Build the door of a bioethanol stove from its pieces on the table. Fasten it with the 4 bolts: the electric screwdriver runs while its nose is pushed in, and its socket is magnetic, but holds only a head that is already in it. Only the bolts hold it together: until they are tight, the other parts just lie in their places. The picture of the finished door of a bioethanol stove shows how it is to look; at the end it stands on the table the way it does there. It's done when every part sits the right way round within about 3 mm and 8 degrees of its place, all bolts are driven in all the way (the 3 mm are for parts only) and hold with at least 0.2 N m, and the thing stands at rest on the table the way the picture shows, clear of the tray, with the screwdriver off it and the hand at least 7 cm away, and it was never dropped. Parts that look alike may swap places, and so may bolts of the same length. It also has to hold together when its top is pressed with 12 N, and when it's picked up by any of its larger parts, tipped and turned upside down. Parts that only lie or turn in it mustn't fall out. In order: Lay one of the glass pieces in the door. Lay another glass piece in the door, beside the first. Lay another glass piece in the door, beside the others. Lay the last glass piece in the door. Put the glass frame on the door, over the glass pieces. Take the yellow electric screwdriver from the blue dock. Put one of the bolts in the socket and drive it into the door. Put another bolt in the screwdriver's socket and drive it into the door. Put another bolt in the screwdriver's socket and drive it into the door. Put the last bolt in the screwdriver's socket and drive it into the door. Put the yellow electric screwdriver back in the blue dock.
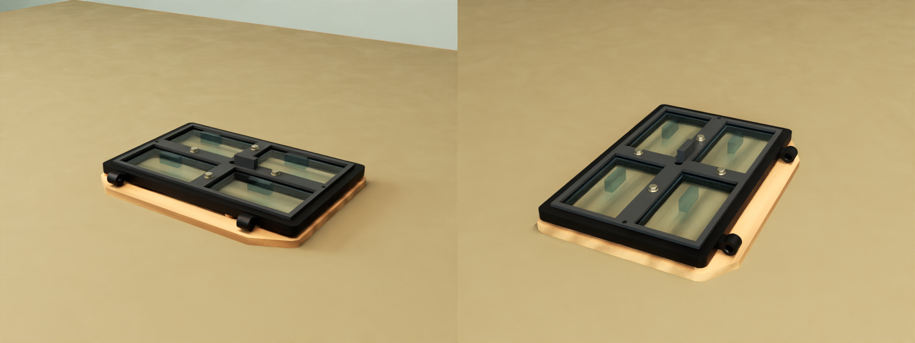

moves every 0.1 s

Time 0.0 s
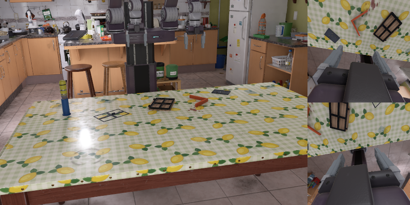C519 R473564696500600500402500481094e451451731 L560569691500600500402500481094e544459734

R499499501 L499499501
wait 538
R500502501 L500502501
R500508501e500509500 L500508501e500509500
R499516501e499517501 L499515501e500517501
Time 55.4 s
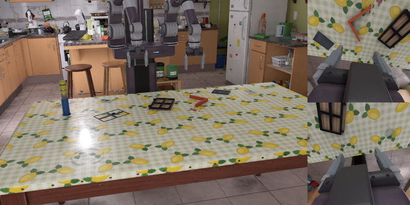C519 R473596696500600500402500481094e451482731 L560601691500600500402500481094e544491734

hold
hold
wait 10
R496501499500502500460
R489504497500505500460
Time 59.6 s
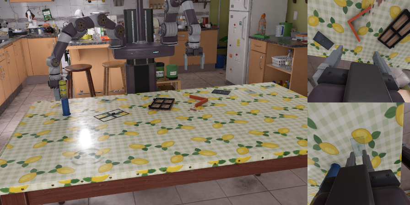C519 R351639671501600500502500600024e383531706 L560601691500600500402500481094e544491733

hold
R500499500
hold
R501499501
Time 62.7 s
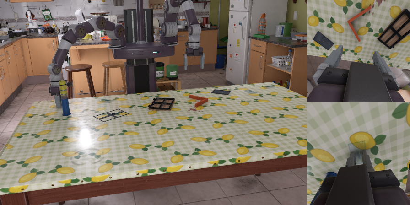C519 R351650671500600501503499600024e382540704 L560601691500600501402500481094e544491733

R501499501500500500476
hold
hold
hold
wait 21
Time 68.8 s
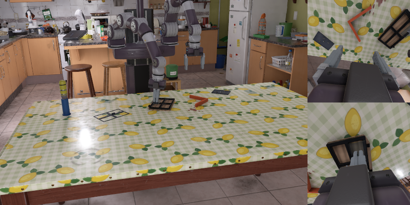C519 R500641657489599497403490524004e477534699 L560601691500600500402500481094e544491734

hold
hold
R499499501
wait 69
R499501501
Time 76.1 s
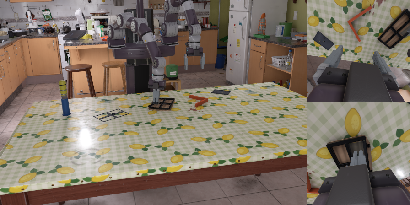C519 R500642657490599497403491524004e477534699 L560601691500600500402500481094e544491734

R499504501
R500505501
R500505501499499500500
R499505501
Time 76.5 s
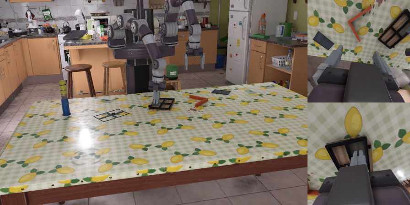C519 R500644657490599497403491524004e478536698 L560601691500600500402500481094e544491734

R499504501
R500502502500500499500
R500500504
R500500503503500499500
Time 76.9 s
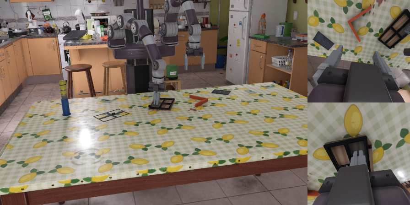C519 R500645658490599497403491523004e478537699 L560601691500600500402500481094e544491734

R500501501505500499500
R501501501504500498500
R502501500501501497500
R501500501499501496500
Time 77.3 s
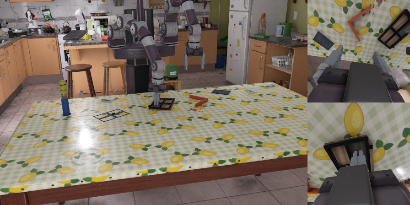C519 R500646658494600502403493523004e477539697 L560601691500600500402500481094e544491734

R500500501498500495500
R500500500499500496500
hold
R500500499500500499500
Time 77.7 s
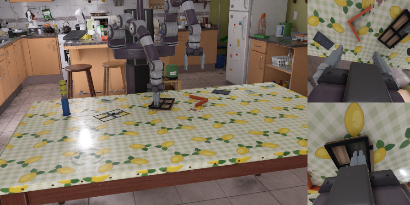C519 R500646658498600500403498523004e476537697 L560601691500600500402500481094e544491734

hold
R499500499499500499500
R499501500499500499500
hold
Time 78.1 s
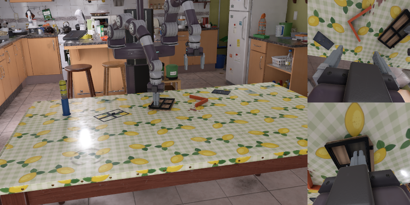C519 R500646658499600500403499523004e475537697 L560601691500600500402500481094e544491733

hold
hold
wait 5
R499501500500500499515
hold
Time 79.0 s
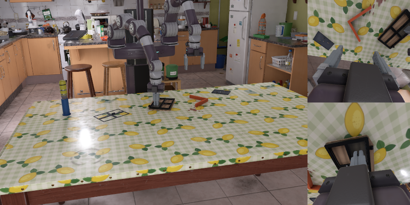C519 R500646658500600500403500523010e475537697 L560601691500600500402500481094e544491733

hold
hold
hold
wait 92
R499498501 L502500502500499500460
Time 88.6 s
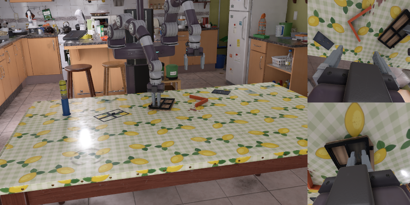C519 R500647658500600500403500523019e475537697 L560601691500600500402500481091e544491733

R499493501 L508502506500495500460
R497487501 L516505511500491500460
R491481502500498500500 L524509516500487500470
R481479502500495500500 L532512519500483499500
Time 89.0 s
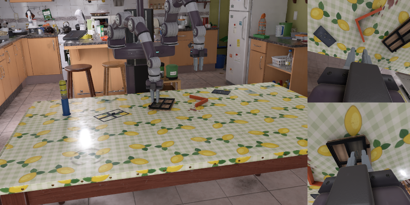C519 R498641658500600500402500521019e474532697 L569604696499600501406500466024e548492734

R467482502500491500500 L537513522500480499500
R455487504500488501500 L540514524500479499500
R450492505500487501500 L541515524500478499500
R448496506500486501504 L542515524500478499500
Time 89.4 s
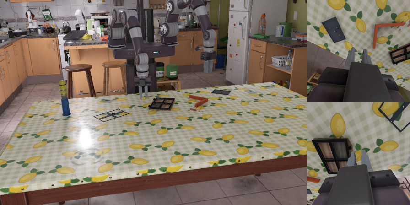C519 R479636659500600499400500504019e464522697 L586611706499600501422499438024e559496737

R448498506501486501500 L542514524500478499500
R448499507501486500500 L543514525500478499500
R448499508500486500500 L543515525500477498500
R449499509500486501500 L542515525500478498500
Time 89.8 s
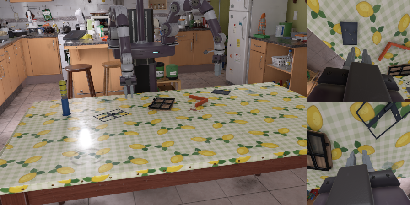C519 R457636662501600499401501483023e451518695 L604618716499600500446500416024e572503741

R449500510500486501500 L542515525500478499500
R449500511500486501500 L543515525500478499500
R448499511500486501500 L543515525501478499500
R447499513501486501500 L543515525501478499500
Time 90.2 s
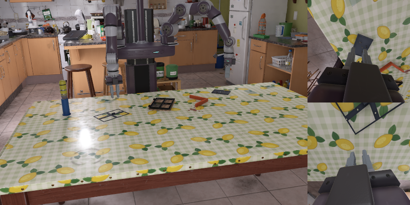C519 R436635666501600499407500463023e436515696 L623625727498600500476500403024e584512746

R448499513501486501500 L543514524500478498500
R449500513500486501500 L543514524500478498500
R449500514500486501500 L543515524500478499500
R449500514500486501500 L540516523500479499500
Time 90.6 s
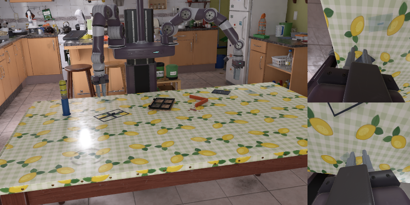C519 R414635671501600499417500444023e422514698 L641632737498600500509500400024e594524753

R449500515500486501500 L536516520500481498500
R449500516500486501500 L527514516501486498500
R449500516501486501500 L516512510501492499500
R450501517501486501500 L507509504500496499500
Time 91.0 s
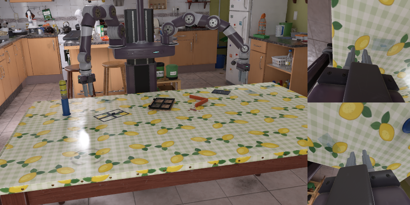C519 R393635678501600500430500428023e407514703 L651638743499600501526501404024e600536757

R450502518500485501500 L502505501
R452503518500486501500
R457504516500488501500
R467505513500490501500 L500498500
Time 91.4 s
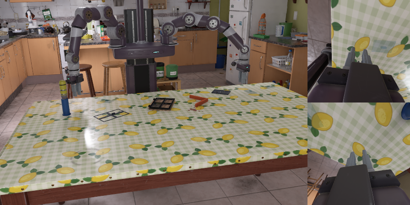C519 R374637685501600499445500416023e394517708 L651639743499600500527501404024e600538757

R480507509500494501500
R490508505501497501500
hold
R499501501
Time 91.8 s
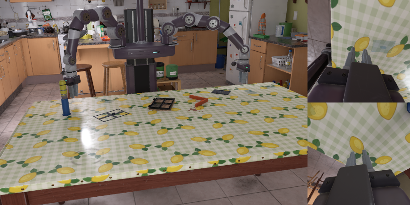C519 R371639686500600500449500414023e390520709 L651639742500600500527501404024e600538757

hold
hold
hold
B500504500
B501515500
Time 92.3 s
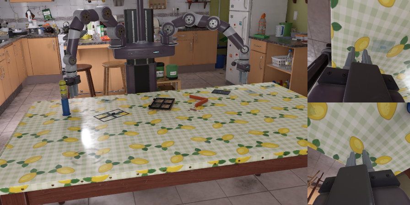C519 R371640686500600500449500414023e391520709 L652639742500600501527501404024e601538757

B503529500
B504541500
B505551500
B505558500
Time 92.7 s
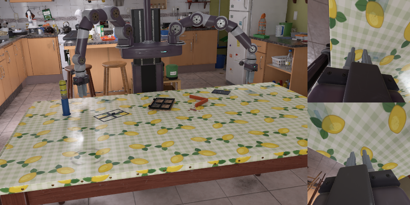C519 R388639688500600500449500414023e408519711 L668639744500600500527501404024e617538759

B505561500
B505557500
B505551500
B504543500
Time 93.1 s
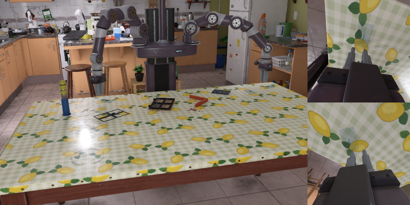C519 R413639691500600500449500414023e432520714 L693639747499600500527501404024e642538761

B503531499
B502516499
hold
hold
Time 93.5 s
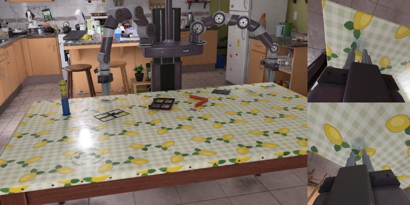C519 R421639692500600500449500414023e440520714 L702639747499600500527501404024e650537762

hold
hold
hold
hold
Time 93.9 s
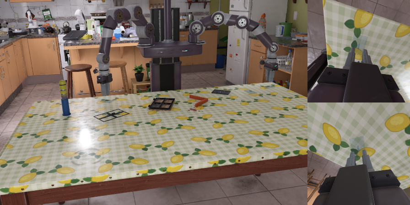C519 R420639691500600500449500414023e440520714 L701639747499600500527501404024e650538762

hold
hold
hold
hold
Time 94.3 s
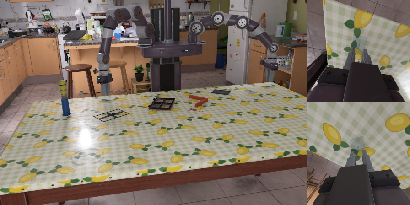C519 R420640691500600500449500414023e440520714 L701639747500600500527501404024e650538762

hold
hold
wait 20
R500503501
R500508501
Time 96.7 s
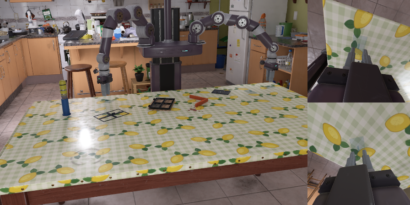C519 R420640691500600500449500414023e440520714 L701639747500600500527501404024e650538762

R500513500499499501500
R500516500
R501515501
R500512501
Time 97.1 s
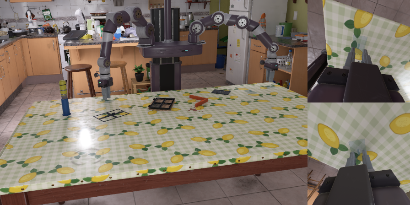C519 R421646691499600500449499414023e439525713 L701639747500600500527501404024e650538762

R500508501
R500506502
hold
hold
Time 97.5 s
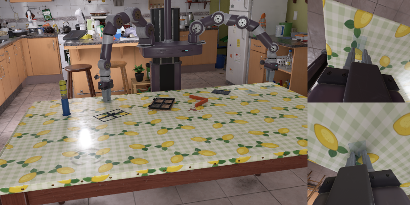C519 R421649692499600500449499414023e439528712 L701639747500600500527501404024e650538762

R499499500500500500476
hold
hold
hold
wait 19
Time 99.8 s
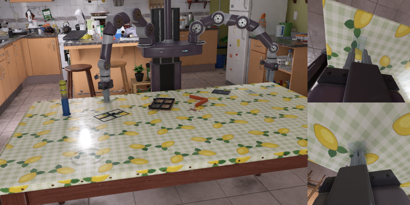C519 R421649691499600500449499414004e439528712 L701639747500600500527501404024e650538762

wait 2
R500498501
R499493501
R501486500
R505478498500502500500
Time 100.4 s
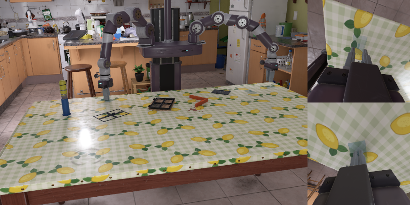C519 R421646691499600499449499414004e440525713 L701639747500600501527501404024e650538762

R514474495500506499500
R528477490499511498500
R540482484499516498500
R546490482499518498500
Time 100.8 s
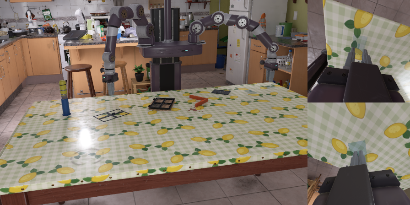C519 R432637687500600499437499423004e448516711 L701639747500600500527501404024e650538762

R548495481499519498500
R549498481499519497500
R549500481499519497500
R549500481499519497500
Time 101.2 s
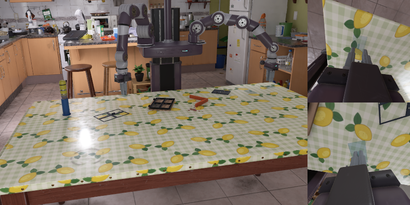C519 R453636679501600498418500443004e462514705 L701639747500600501527501404024e650538762

R549499481499519497500
R550499480499519497500
R549499480499519497500
R549499480499519497500
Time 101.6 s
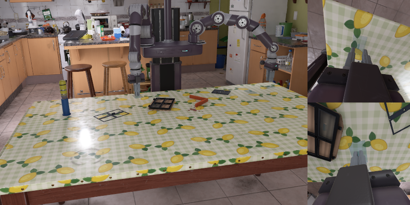C519 R474635670503600496405501469004e476514701 L701639747500600501527501404024e650538762

R549500481499519497500
R549500480499519497500
R549500481500519497500
R549501481500519496500
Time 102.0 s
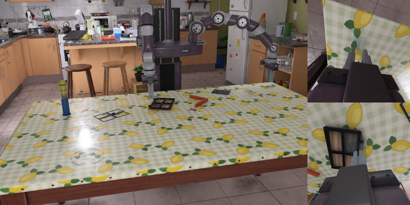C519 R495636662504600495400504497004e490517697 L701639747500600501527501404024e650537762

R547503482499518496500
R541505484499516497500
R532508487499513498500
R518511493499508498500
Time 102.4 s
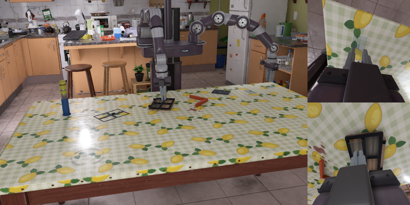C519 R513638655506600493402507521004e500522696 L701639747500600500527501404024e650537762

R507511497
R501506500500501499500
hold
hold
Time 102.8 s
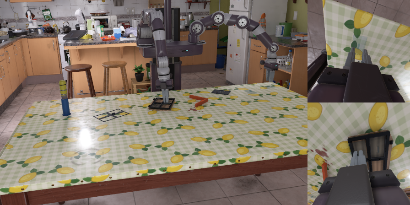C519 R515641654507600493403508524004e501525695 L701639747500600500527501404024e650537762

hold
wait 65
R499500500499500500500
R498501499498500500500
R498502499497500500500
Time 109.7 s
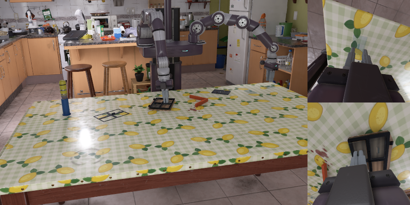C519 R515642654507599491403509523004e501525695 L701639747500600500527501404024e650537762

R497503498496500501500
R498503498
R498503500498500500500
R499503501
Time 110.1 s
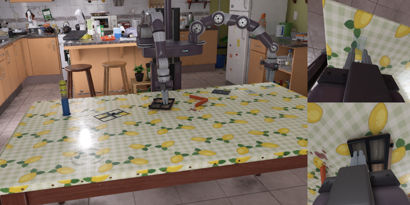C519 R514643653506599487403509523004e502526695 L701639747500600500527501404024e650537762

R499502504
R499501504501500500500
R499501502504500499500
R498501501505500499500
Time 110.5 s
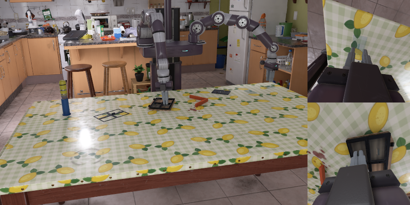C519 R514644654506599491403508523004e502527694 L701639747500600500527501404024e650537762

R497501501503500500500
R497500501501500502500
R498500501501500505500
R499500501502500505500
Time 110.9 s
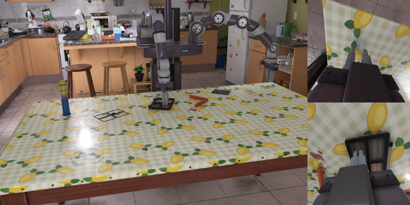C519 R514645654502600494403503523004e502528694 L701639747500600500527501404024e650537762

R499500500501500503500
R499499499
R499499499
R499500499500500501500
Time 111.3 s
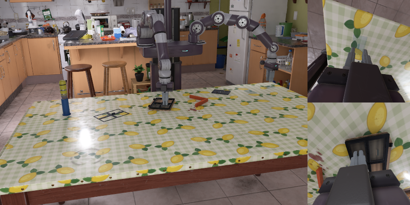C519 R514645654500600494403501523004e503529694 L701639747500600500527501404024e650537762

R499500501
R500500502500500501500
hold
hold
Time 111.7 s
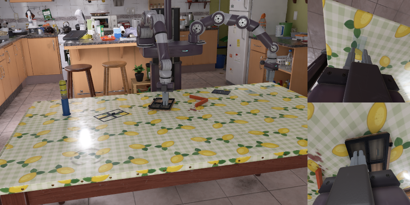C519 R514645654499600495403500523004e504529694 L701639747500600500527501404024e650537762

hold
hold
hold
hold
hold
hold
R499500501500500500515
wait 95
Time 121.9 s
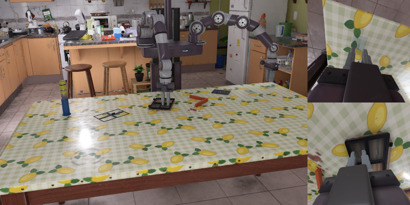C519 R514645654498600495403500523019e504530694 L701639747500600500527501404024e650537762

R499499500500500500480
hold
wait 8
R499499501
R500499502
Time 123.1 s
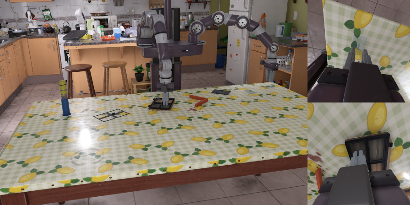C519 R514645654498600495403500523004e504530694 L701639747500600500527501404024e650537762

R500499503
R500499504
hold
R500500502502500499500
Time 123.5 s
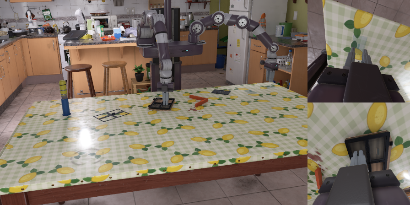C519 R514645655498600495403500523004e504529694 L701639747500600500527501404024e650537762

R500501502503500499500
R499501502502500499500
R498500501502500499500
hold
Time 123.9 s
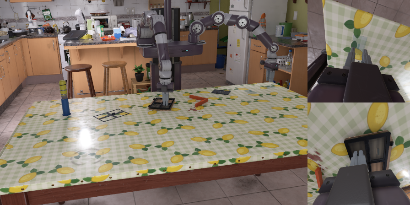C519 R514646655500600499403500523004e504530693 L701639747500600500527501404024e650537762

R499500500
hold
hold
hold
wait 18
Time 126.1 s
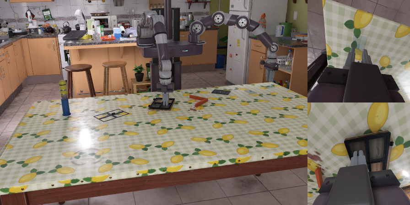C519 R514646655500600498403500523004e504531693 L701639747500600500527501404024e650537762

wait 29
R499500501500500500515
hold
hold
hold
